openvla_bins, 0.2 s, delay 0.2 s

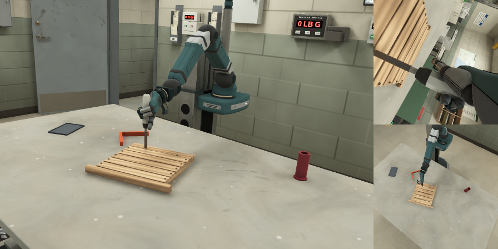R -204 -29 1219, -89 40 -22, 34 24 -91, 0, tips 65 96 79, 21 33 71, 5 34 60. Base. Camera 501, 6 -95 -29

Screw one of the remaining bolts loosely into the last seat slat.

128 129 128 128 128 128 0 128 128 128 128 128 128 128 128 128 128 128 128
